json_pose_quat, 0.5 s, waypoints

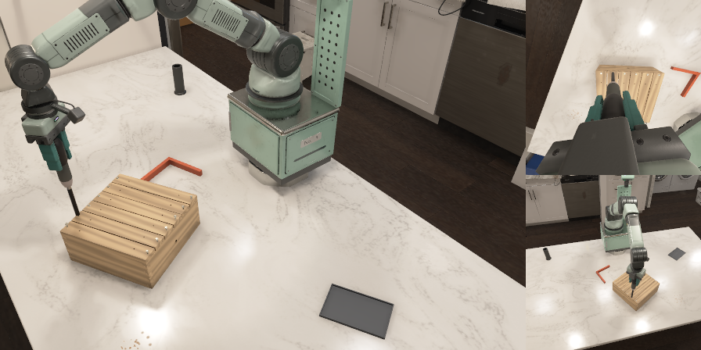R 603 -48 277, -1 1 -100, -73 -69 0, 34. Camera 762 914 913, -48 -62 -62, -79 61 0
{"arm": {"position": [0.603, -0.048, 0.277], "rotation": [0.003, -0.918, 0.396, 0.006], "gripper": 0.034}}

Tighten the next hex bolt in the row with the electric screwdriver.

{"arm": {"position": [0.603, -0.048, 0.272], "rotation": [0.003, -0.918, 0.397, 0.005], "gripper": 0.000}}
